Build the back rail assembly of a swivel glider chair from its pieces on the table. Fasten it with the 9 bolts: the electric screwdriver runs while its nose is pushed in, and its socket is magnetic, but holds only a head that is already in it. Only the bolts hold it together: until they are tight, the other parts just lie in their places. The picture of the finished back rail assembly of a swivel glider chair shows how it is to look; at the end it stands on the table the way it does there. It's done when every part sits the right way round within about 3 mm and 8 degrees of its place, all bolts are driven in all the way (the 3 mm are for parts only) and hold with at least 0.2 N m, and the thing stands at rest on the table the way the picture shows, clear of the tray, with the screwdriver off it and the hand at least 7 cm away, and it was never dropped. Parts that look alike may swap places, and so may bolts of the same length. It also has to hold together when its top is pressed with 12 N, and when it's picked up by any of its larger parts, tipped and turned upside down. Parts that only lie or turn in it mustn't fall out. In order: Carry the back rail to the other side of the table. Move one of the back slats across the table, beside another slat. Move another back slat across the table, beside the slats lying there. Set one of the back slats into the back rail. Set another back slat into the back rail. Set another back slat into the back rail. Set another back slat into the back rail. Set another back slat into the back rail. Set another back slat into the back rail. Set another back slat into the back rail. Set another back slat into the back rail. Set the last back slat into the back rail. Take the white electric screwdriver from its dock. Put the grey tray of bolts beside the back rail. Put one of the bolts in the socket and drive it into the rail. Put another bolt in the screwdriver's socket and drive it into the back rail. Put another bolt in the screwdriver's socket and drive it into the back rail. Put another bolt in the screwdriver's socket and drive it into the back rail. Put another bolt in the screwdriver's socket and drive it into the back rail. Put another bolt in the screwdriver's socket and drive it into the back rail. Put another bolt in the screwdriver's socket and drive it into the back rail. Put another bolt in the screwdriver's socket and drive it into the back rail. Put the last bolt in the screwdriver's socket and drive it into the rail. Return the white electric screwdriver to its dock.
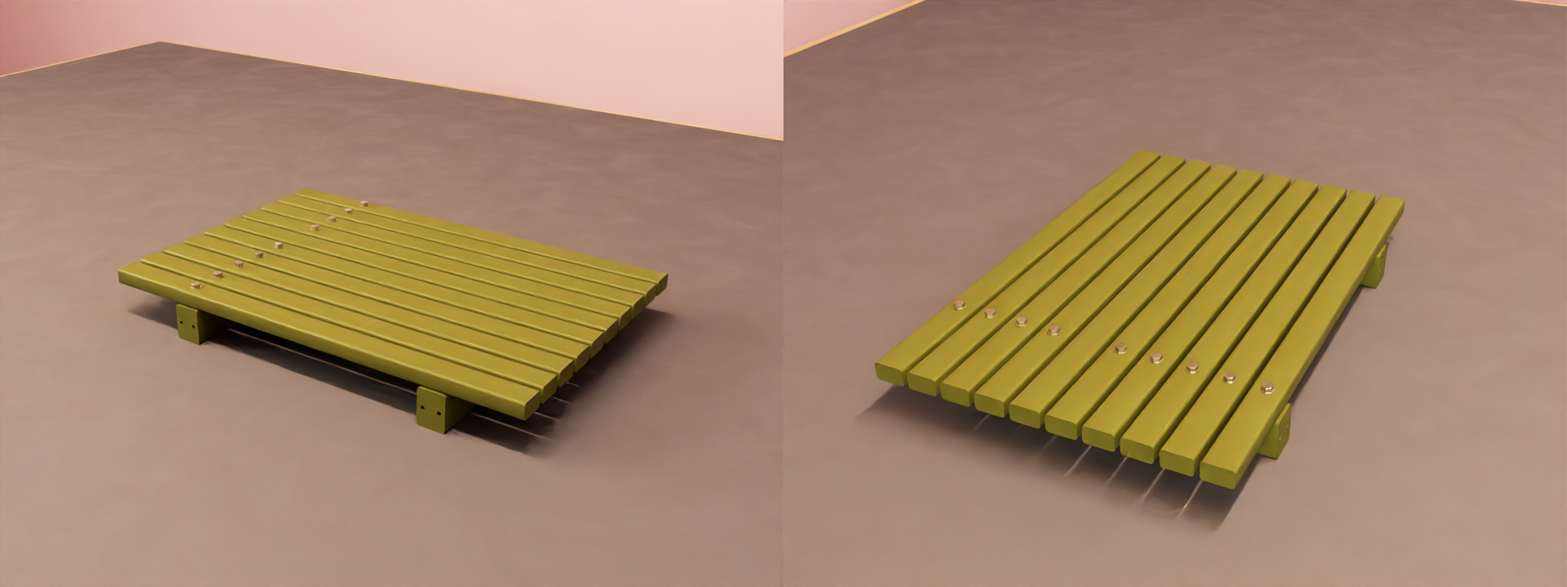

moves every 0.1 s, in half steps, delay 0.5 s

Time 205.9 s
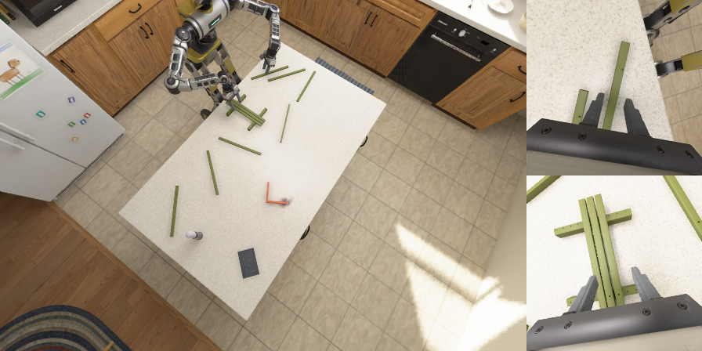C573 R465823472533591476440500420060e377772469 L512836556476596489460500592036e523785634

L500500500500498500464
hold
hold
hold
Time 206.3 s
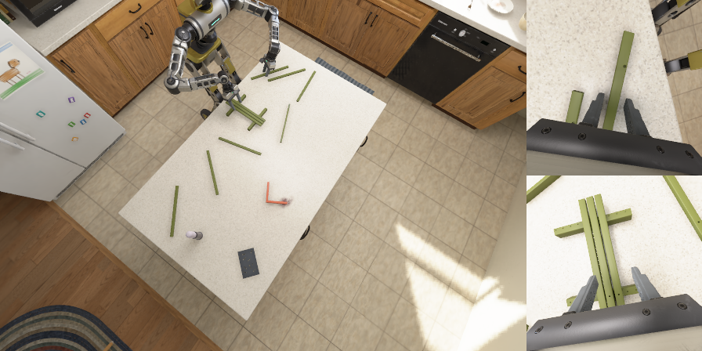C573 R465823472533591476440500420060e377772469 L513843556476596489460500592036e522787634

hold
hold
hold
hold
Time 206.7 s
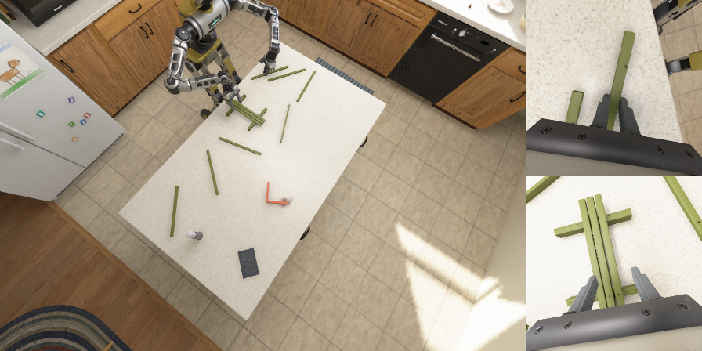C573 R465823472533591476440500420060e377772469 L513844556476596489459500591017e522787634

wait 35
L501480499
R501500501500500500484 L503448497e510474499
R507492507504492496500 L504424490496496504500
R517478520516480488500 L500416480489488511500
R521466530527470482500 L495416472480478520500
R525460534533464479500 L493418462471468528500
R529452539533462474500 L494422456468462533500
R533448540532462467500 L494426453468462536500
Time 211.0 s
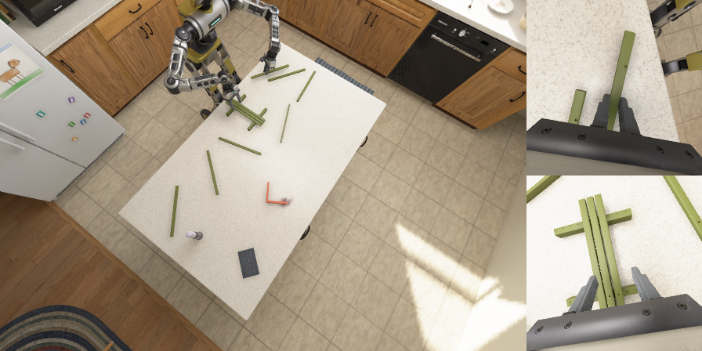C573 R465823472533591477441501419044e376771469 L513836556476596488459501591017e523783634

R533446540530464465500 L492424452468464539500e495506518
R533446540529464464500 L496418450468468542500
R532444541529466461500 L499420453470470543500
R531442540528468457500 L499426456472472546500
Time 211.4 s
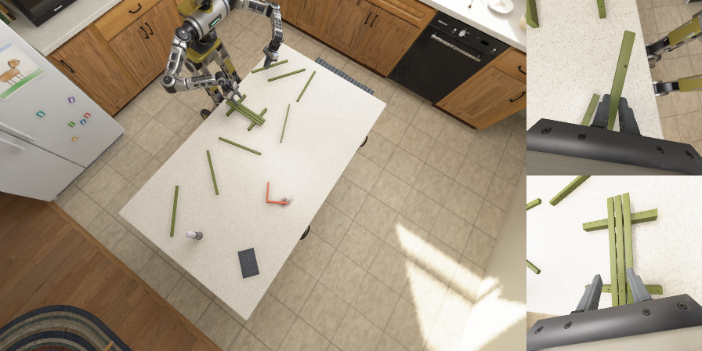C573 R469817478546589500459521411044e372770469 L512820550466589471445507583017e524782637

R528440537526472455500 L496428459472476549500
R528438537526474452500 L498424460471480550500
R526438536525478451500e521538505 L498422460472484552500
R526440533523482449500 L498422460474486553500e489530477
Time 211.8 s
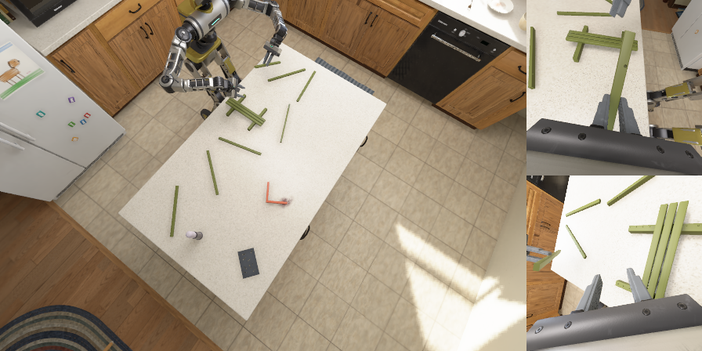C573 R477803488563567538498551414044e371772470 L511800538454563438421503561017e522784641

R526442533525484448500e535568519 L498424463475490552500
R525444534525486448500e546592533 L498430469477494548500
R526456536520490458500e550590540 L499442473480498542500
R529470539512496472500e549566536 L499452479483498534500
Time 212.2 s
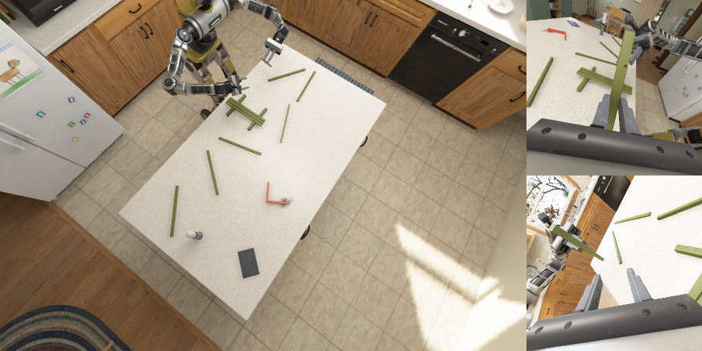C573 R483792495570538561530561427044e373777471 L511786530449534421414486549017e520789640

R531482540506498486500 L499464484487498527500
R532492541 L500472489491500520500
R526496536 L502484493494500511500
R518498527
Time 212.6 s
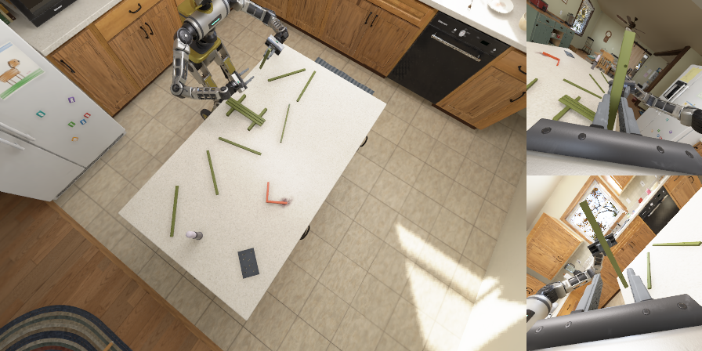C573 R489779502569498573561555444044e381791475 L511769522449498414421462547017e518796634

R511498517
L499498501500500500500
hold
L500500500
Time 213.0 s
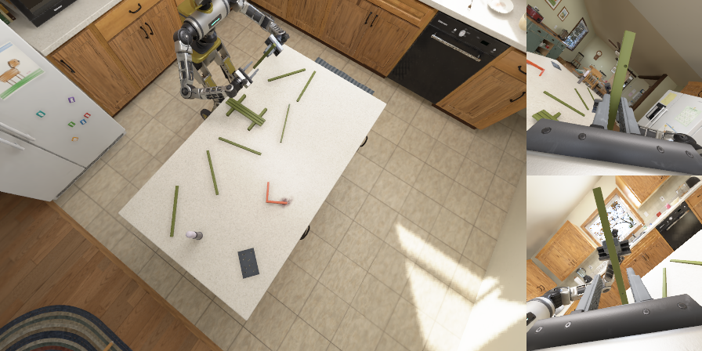C573 R495774511565485574570550449044e390801480 L511761518452479415430451551017e515800628

hold
hold
hold
hold
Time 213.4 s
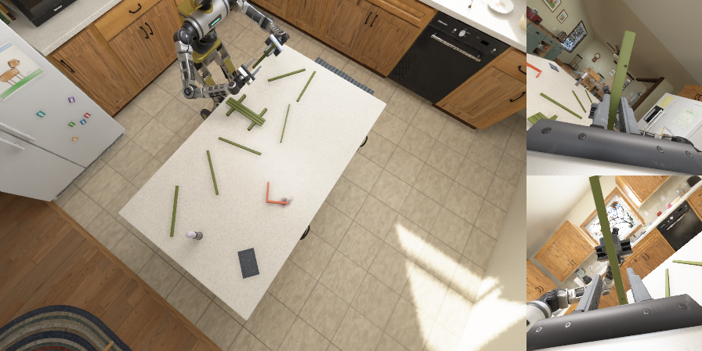C573 R498774515566485574570550448044e393801481 L511760518453477415431450552017e515801628

R503500503500500500490
R511500514
R521498527
R525496531
R524496527
R520498520
R513500513
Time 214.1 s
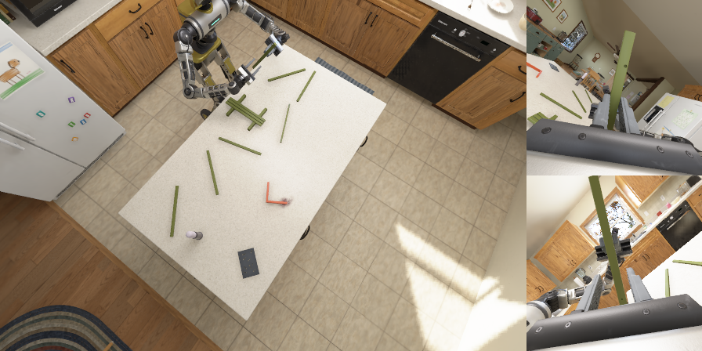C573 R498774515566485574570550448044e393801481 L511760518453477415430450552017e515801628

R504500507
hold
hold
R501502499500500500466
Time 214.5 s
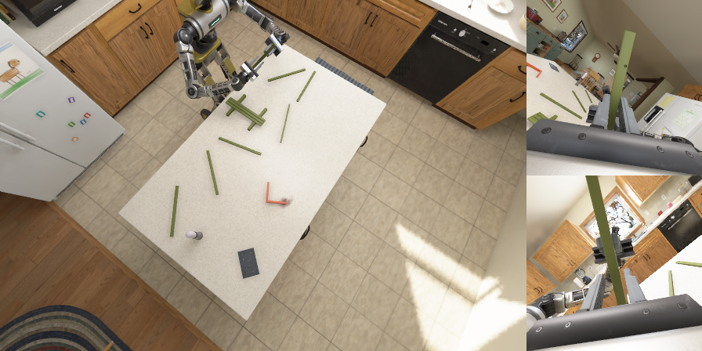C573 R503773521565485574570550449034e398802482 L511760518453477415430450552017e515801628

hold
R500500500
hold
hold
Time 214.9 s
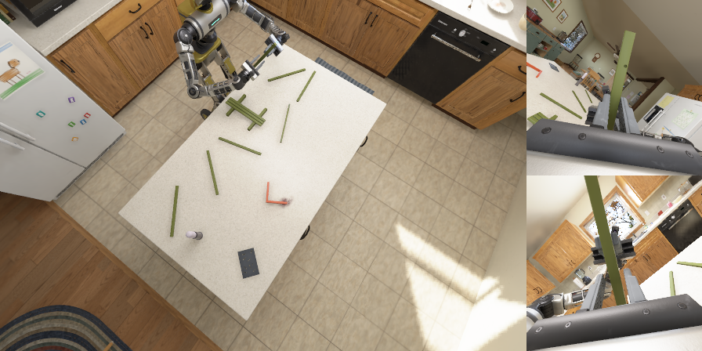C573 R504773523566485574570550449034e399802483 L511760518453477415430450552017e515801628

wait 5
L500500500500500500527
hold
hold
hold
L508500511
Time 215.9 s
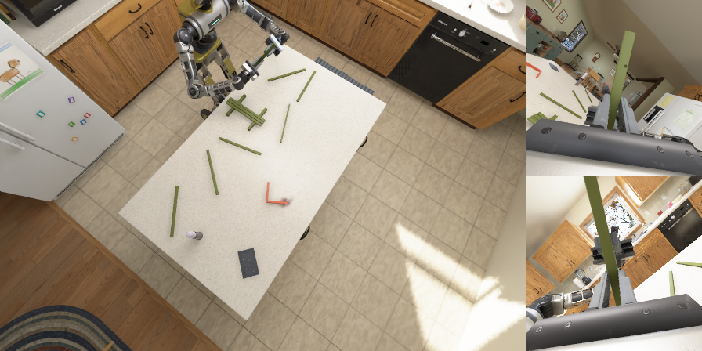C573 R505773523566485574570550449017e400803483 L511760518453477415431450552017e515801628

L522502531
L533502546
L536500549
L532498544e504492533
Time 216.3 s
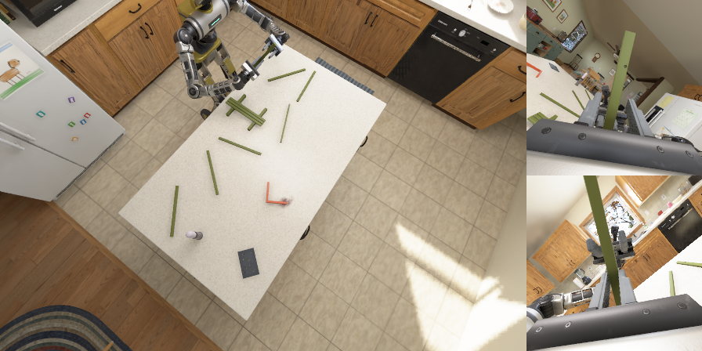C573 R505773523566485574570550449017e399803483 L511760518453477415431450552044e515801628

L526498539
L517500529
L507500513
hold
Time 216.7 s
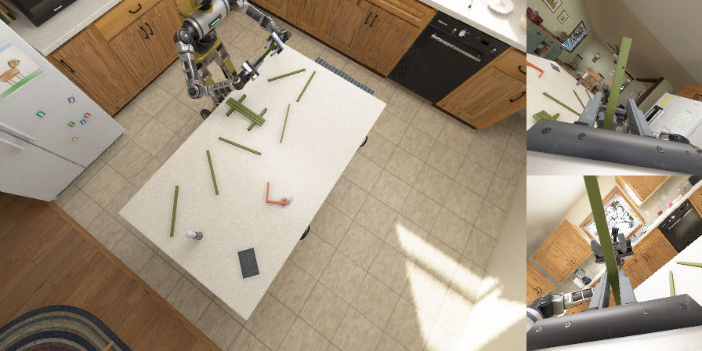C573 R505773523566485574570550449017e399803483 L515760524453477415430450552044e514801632

hold
hold
hold
hold
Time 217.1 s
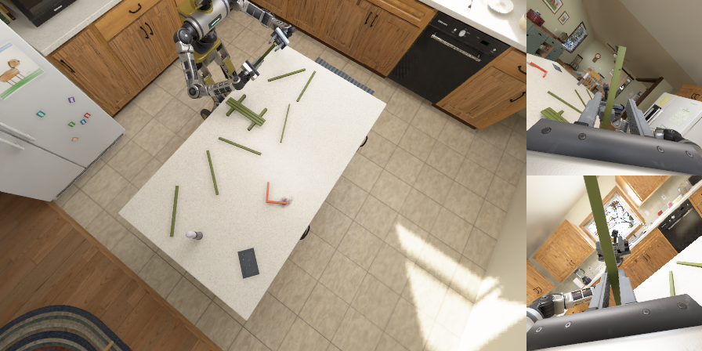C573 R505773523566485574570550449017e399802483 L521760533453477415430450552044e515800638

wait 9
R499504499499500504500 L501504501501500496516
R494518491490502518500 L508522506509502483500
R490536481483504534500 L514542509516502468500
R485548473477506545500 L518556513520502455500
R482556467472506552500e477418456 L520566514523504449500
R482558464471508553500 L521570516523506447500
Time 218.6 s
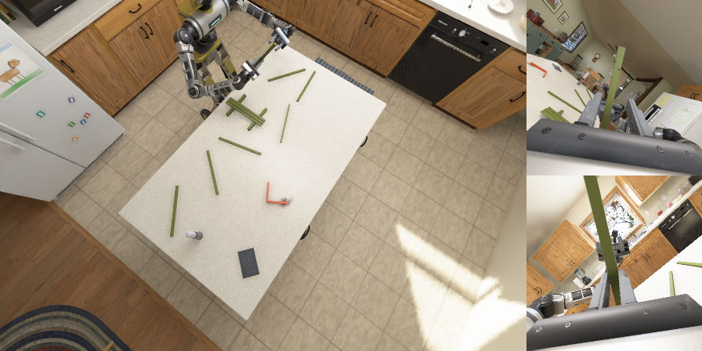C573 R505773523566485574570550449017e399802483 L521760533453477415431450552044e515800638

R479558464471512553500 L522570514525510448500
R479558464470516552500 L524568516525514448500e518462493
R479556462470518549500 L527566519526518449500
R477554459470520549500 L525566520525520451500
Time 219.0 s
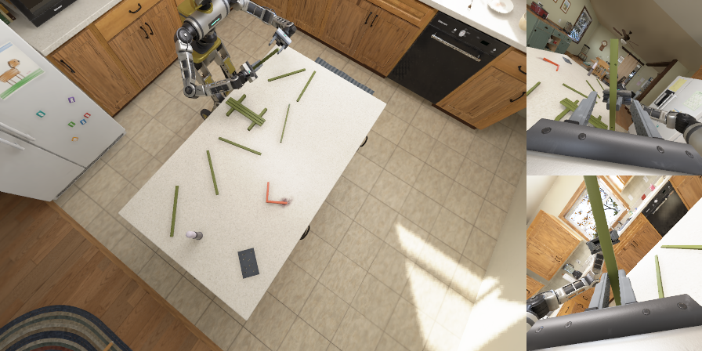C573 R502782518568514572552559438017e394788473 L524770535449501414420464548060e518793641

R475552457468522548500 L522568520526522452500
R475550460465524545500 L522566520528526454500
R474548461463526542500 L524564522528530457500
R475546460463528539500 L525564520529532461500
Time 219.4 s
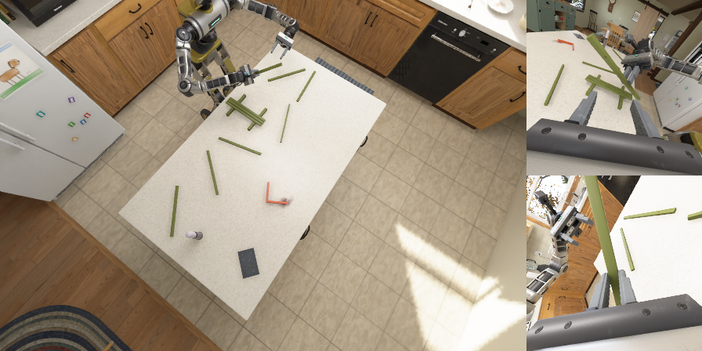C573 R498795510560556557522558421017e394775469 L529785538449537422415489551060e522786640

R474546459463530539500 L527564522530532462500
R472546457461530538500e545478509 L528562523530536465500
R472544457460530533500 L528560523530536468500
R474542459457528530500 L524558522529534472500
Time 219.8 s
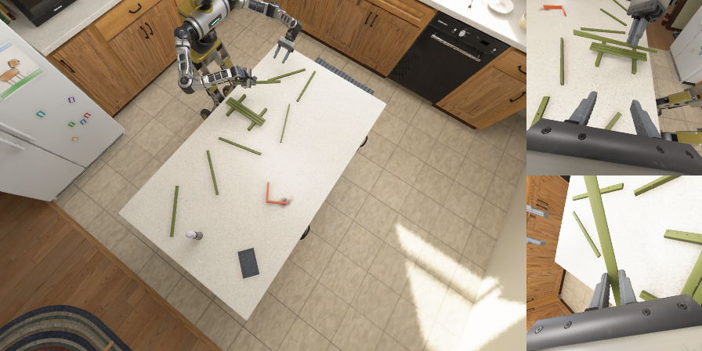C573 R493805502546582534493541409017e398769468 L533798542454565439423505563060e524782636

R475544460456528529500 L520556517524530476500
R478542466457526525500 L513550510516518485500
R482540476464522521500 L506544503
R489542486480514511500 L503534503501500499500
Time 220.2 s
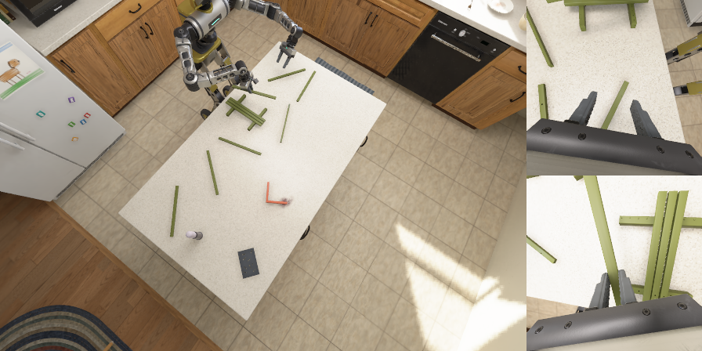C573 R487815493522597499465507407017e407764470 L539812547464587467444508582060e525778628

R496542493e513514507 L501524501
R499536499500500500500
R501526501
R500514503
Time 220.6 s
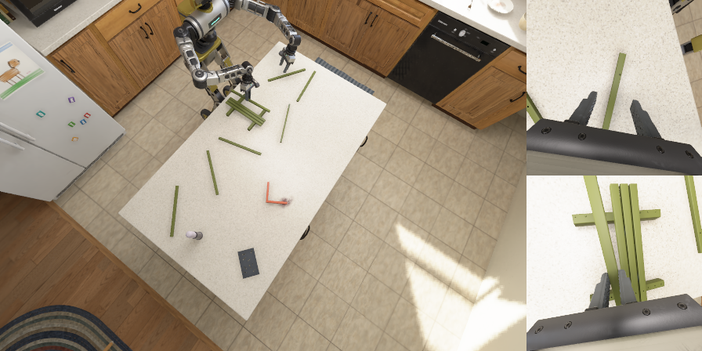C573 R482825484498594465448469420017e418764474 L543824551475596490464500593060e524777621

L500500500
hold
hold
hold
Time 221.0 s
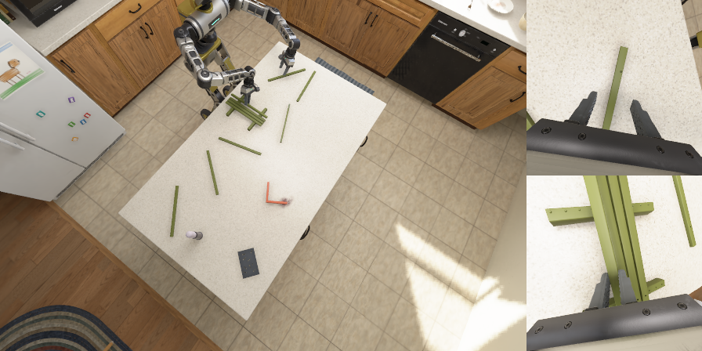C573 R480834482490590457445459427017e422767476 L544830551475596491464500593060e524780620

hold
hold
hold
hold
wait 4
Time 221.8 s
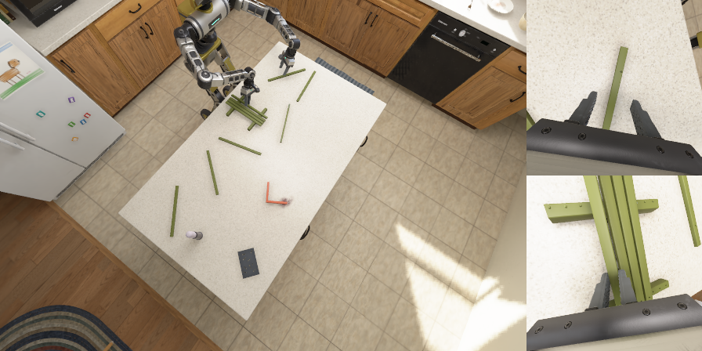C573 R480835482491590457446459427017e422768476 L544830551475596490463500593060e524780620

R500502500
R500504500
R501506499500498500500
R500506497
R499504499
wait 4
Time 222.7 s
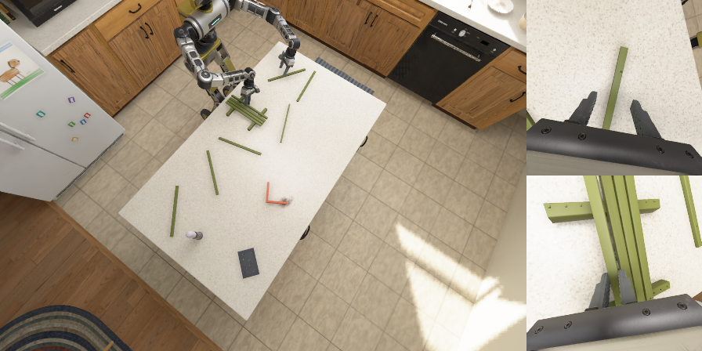C573 R481836482491590457446459426017e422769476 L544830551475596490463500593060e524780620

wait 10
R500500500500500500515
R500500500500500500510
hold
hold
hold
hold
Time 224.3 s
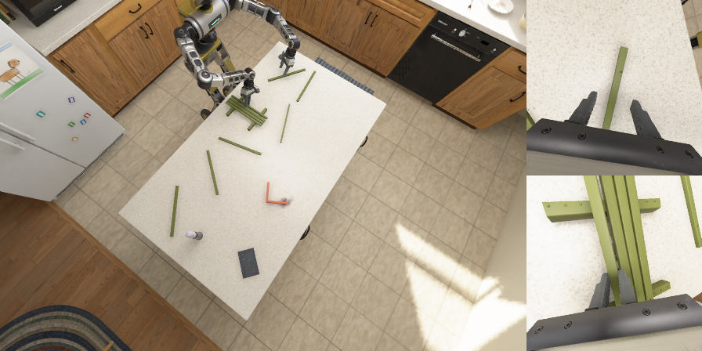C573 R480837482491590457446459426022e422769476 L544830551475596490463500593060e524780620

R500500500500500500533
R500486506
R501468513501500499500
R497462514507498485500
R489466511513496468500
R483472508518496461500
R483476505518496463500
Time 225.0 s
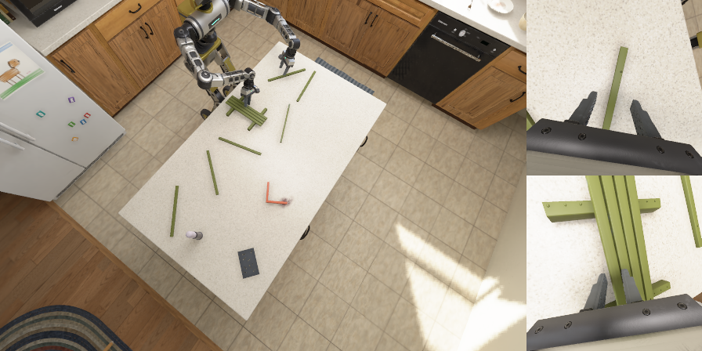C573 R480837482491590457446459426027e422769476 L544830551475596490463500593060e524780620

R486480503513496470500
R490484501510498476500
R493488501509498480500
R496490501507498485500
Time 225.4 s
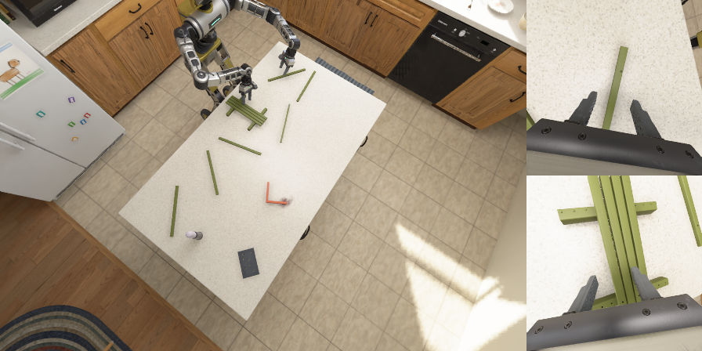C573 R479829485506593463442474423060e410766471 L544830551475596490463500593060e524780620

R497494500
hold
R500500500501500499500
hold
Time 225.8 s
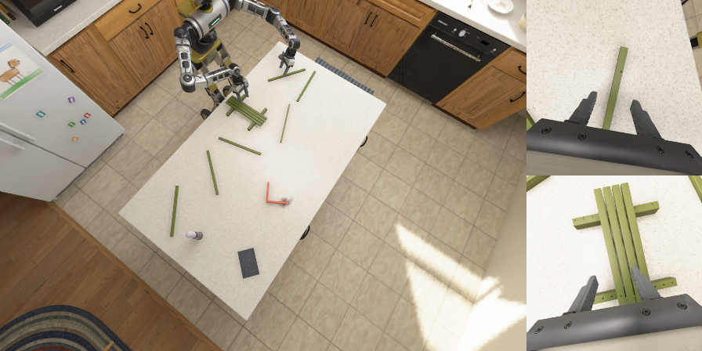C573 R476825485526593472441492420060e398766468 L544830551475596490463500593060e524780620

hold
hold
hold
hold
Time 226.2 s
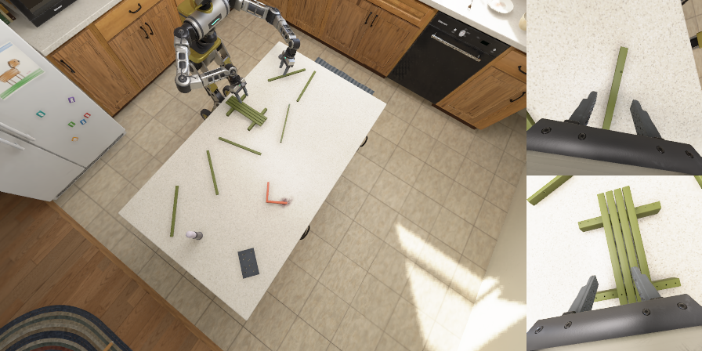C573 R476824486532591476441499419060e393766468 L544830551475596490463500593060e524780620

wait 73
L500508500500500500476
L500530500e499504499
L503548500
L504552501
L504546501
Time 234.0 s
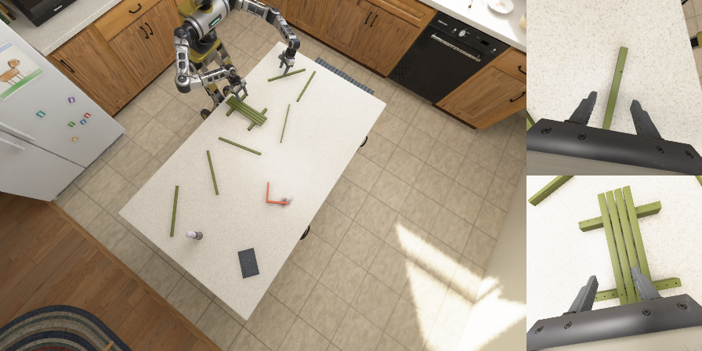C573 R475824486533591476441500419060e393766468 L544830551475596490463500593060e524780620

L503536503
L501524501
L501512501
hold
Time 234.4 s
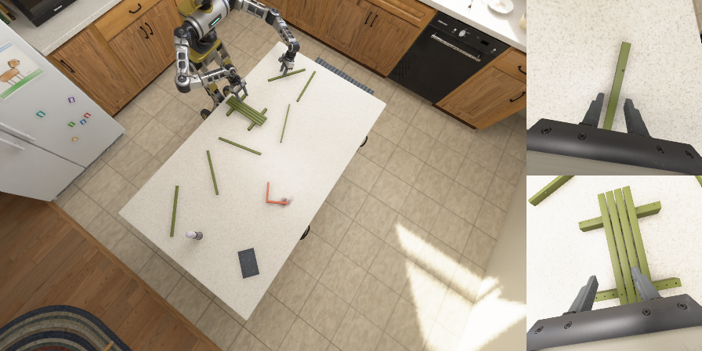C573 R475824486533591476441500419060e393766468 L544837551475596490463500593036e523781620

L500500500
L500498500500500500464
hold
L501500499
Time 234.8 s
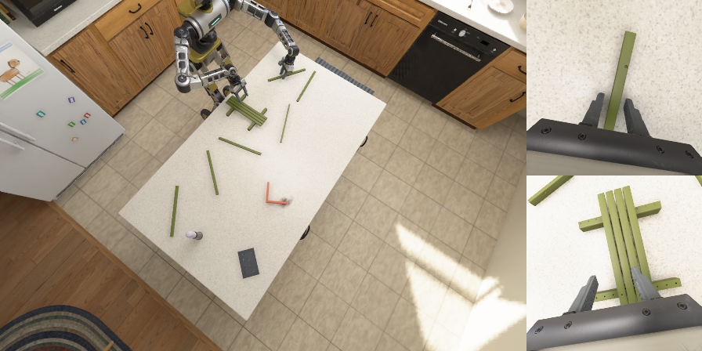C573 R475824486533591476441500419060e393766468 L545844552475596490464500593036e522784619

hold
hold
hold
hold
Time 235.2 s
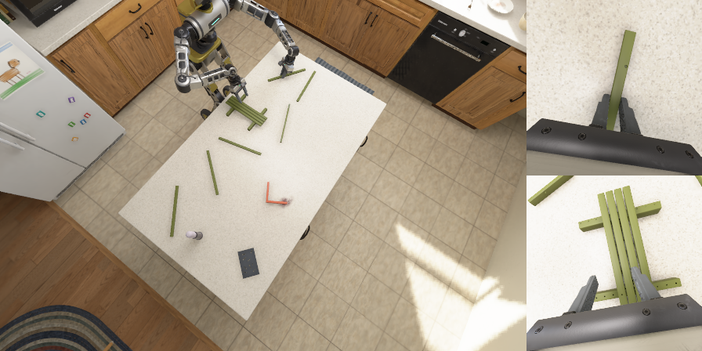C573 R475824486533591476441500419060e393766468 L545844552475596490464500593017e522784619

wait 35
L500482500
L501452499
R504492504504494496484 L496426493496496504500
R510480513514482489500 L485416484490488510500
R512470519526472483500 L472416477481478518500
R515460524533464479500 L464418468473468526500
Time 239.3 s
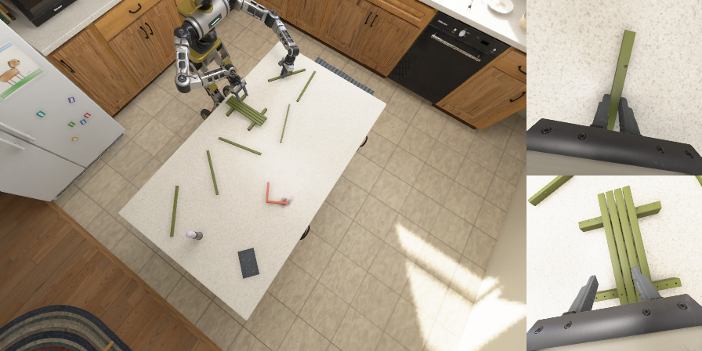C573 R475824486533591476441500419060e393766468 L545844552475596490463500593017e522784619

R517450526533462474500 L460422464467462532500e504506541
R518446524533462468500e456494504 L460422461467462535500
R518446524532462467500 L458422460468464539500
R517446523529464464500 L460420458470466543500
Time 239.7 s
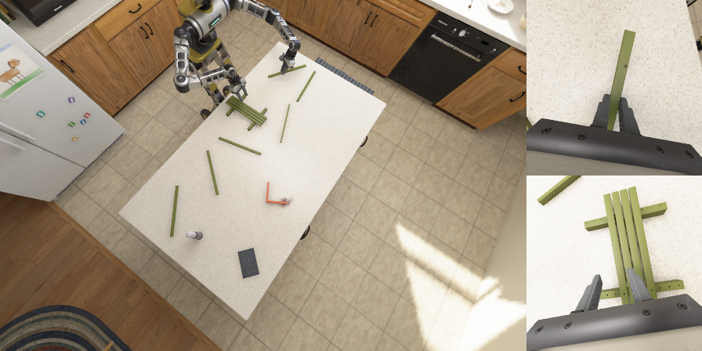C573 R477821488539591486449509415044e387765467 L543828549472594483457503590017e524780623

R515446521529466461500 L461424460472468546500
R514442520528470457500 L461422460471472548500
R514440520528472454500 L461424460472474549500
R517440520526474452500 L462426461472478552500
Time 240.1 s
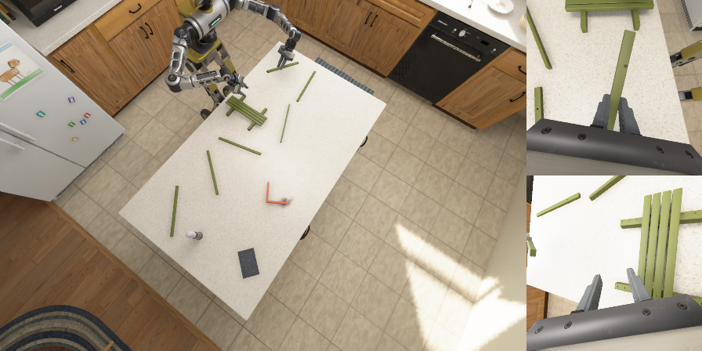C573 R481810493556580522479539410044e378765468 L534810541459578453433509573017e524782631

R520440520525476451500 L462426464474482553500
R520440520523480449500 L464426468474486553500e486538497
R518438521525484448500e524576516 L466426471475490552500
R517440523525488448500e534594529 L468428473477494551500
